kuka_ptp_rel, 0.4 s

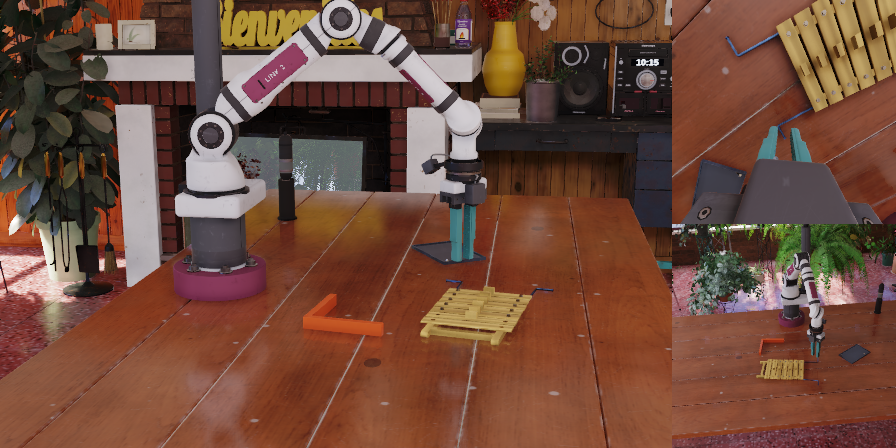R joints -11 44 92 -14 51 40, 439 82 62, 0 -1 -100, -67 -74 0, 18. Camera 556 -1611 514, -20 95 -23, 98 20 -1

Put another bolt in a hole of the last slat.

PTP_REL {A1 -12.71, A2 2.98, A3 -5.42, A4 -1.43, A5 2.91, A6 -18.52}
